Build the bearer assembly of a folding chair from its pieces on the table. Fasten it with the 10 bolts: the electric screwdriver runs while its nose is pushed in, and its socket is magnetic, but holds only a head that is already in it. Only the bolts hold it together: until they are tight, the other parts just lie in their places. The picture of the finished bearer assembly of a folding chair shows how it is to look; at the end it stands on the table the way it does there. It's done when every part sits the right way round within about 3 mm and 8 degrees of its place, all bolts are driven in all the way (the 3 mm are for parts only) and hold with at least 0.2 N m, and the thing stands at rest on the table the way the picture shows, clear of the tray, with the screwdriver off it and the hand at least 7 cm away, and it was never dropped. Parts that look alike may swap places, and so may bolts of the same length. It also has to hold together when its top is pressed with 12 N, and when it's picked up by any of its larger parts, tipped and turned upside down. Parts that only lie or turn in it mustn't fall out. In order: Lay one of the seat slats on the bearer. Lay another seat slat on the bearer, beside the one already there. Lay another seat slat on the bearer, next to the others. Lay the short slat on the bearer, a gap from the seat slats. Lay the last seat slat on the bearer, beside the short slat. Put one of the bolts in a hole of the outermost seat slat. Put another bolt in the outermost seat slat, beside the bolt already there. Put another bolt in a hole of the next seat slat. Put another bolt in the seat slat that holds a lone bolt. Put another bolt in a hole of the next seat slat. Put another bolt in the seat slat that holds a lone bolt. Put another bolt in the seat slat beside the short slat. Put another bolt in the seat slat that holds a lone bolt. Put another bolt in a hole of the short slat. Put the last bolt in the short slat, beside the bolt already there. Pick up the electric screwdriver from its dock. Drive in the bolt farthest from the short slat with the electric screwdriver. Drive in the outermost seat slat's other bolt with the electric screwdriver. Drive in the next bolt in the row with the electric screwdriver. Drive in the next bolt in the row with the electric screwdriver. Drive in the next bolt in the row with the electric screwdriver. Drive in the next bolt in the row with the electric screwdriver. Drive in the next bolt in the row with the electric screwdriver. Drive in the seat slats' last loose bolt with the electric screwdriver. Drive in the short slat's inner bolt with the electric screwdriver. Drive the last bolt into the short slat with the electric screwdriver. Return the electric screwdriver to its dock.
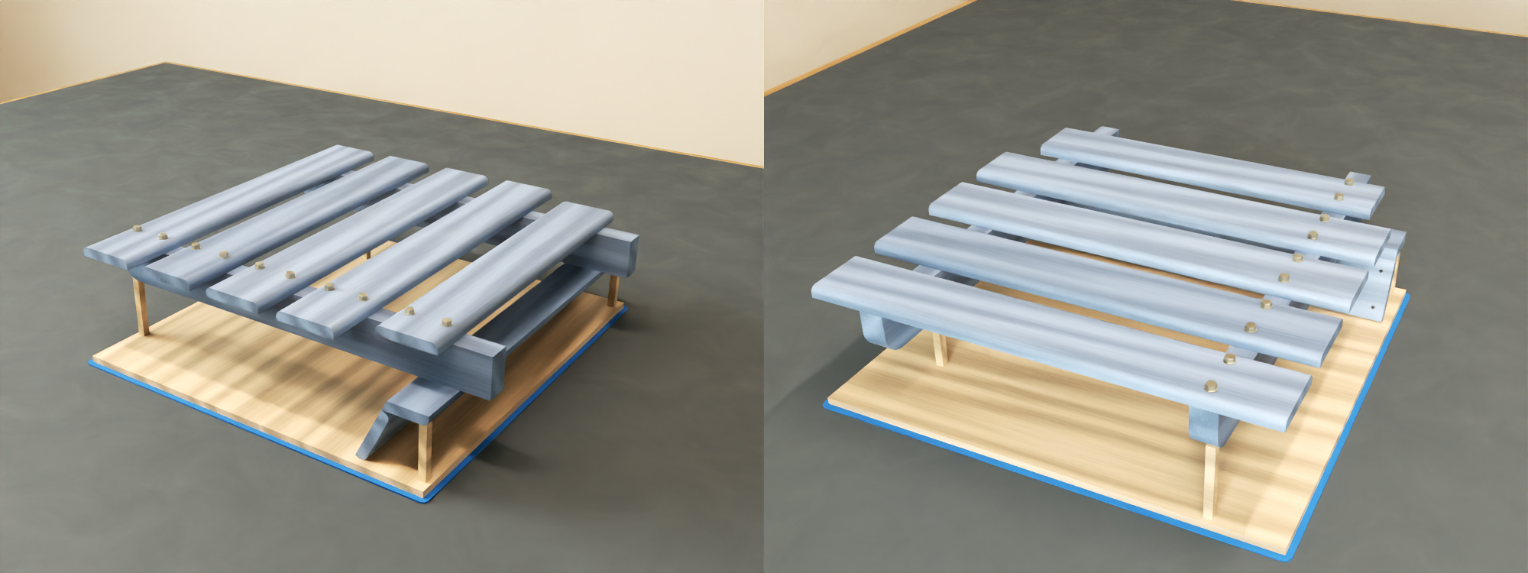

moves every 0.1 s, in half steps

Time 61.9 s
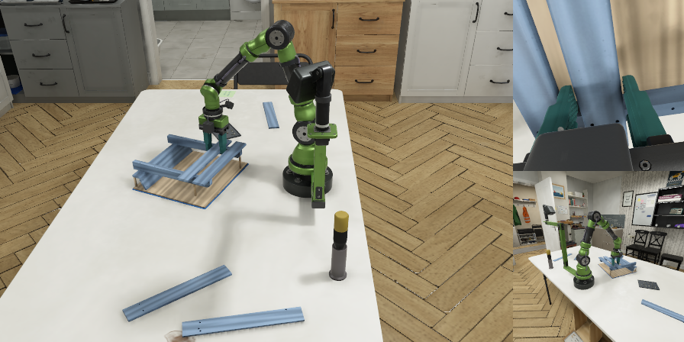C532 R454725650500600500410500543047e511617632

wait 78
R500494500
R500488498500498500504
R496476489500494500500
R493466475500490500500
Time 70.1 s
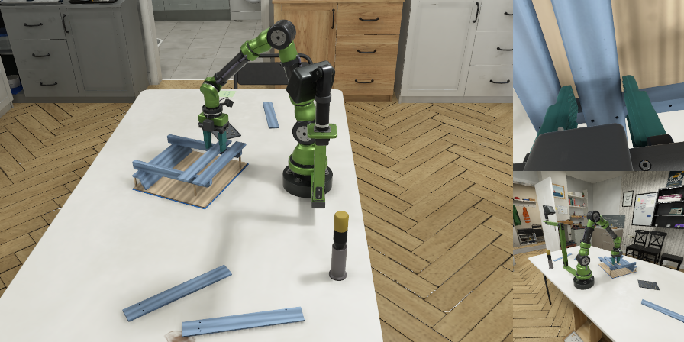C532 R454722650500600500409500542050e513617632

R486460454500480500500
R480460437500470500500
R475466419500460500500
R471476410502456500505
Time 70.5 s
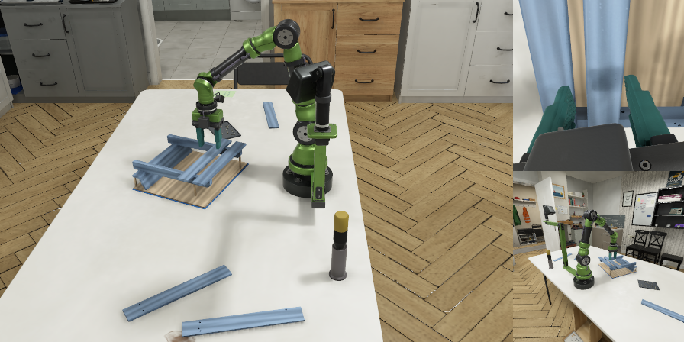C532 R451714639500600500403500526051e516616628

R471486402502454500500
R471492400502454500500
R471496400502454500500
R471498400502454500505
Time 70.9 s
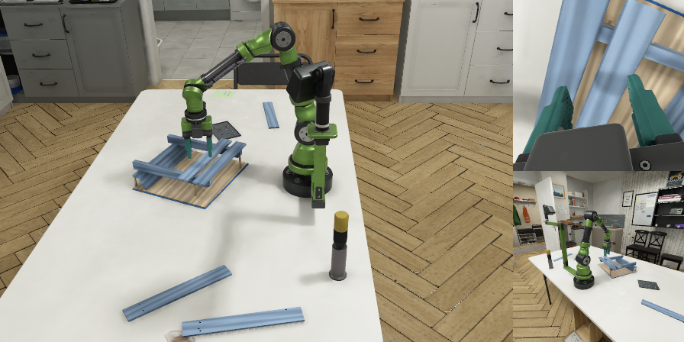C532 R444711615500600502401500487056e511617625

R473500399502454502500
R473500401502454502500
R473502401505454503500
R473504401505452503500
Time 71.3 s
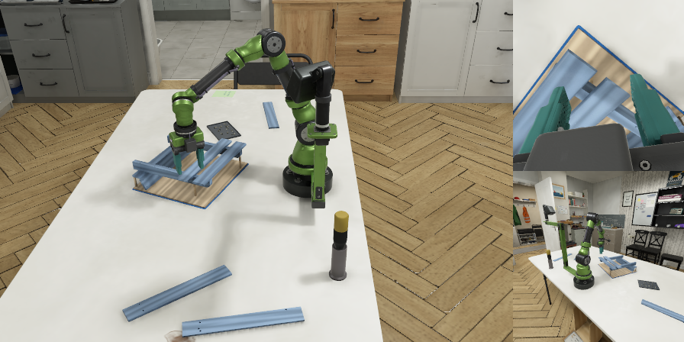C532 R438711594498600505411500454061e502620621

R473504399505454503500
R471504400505454505504
R473506401504454507500
R475506403504454507500
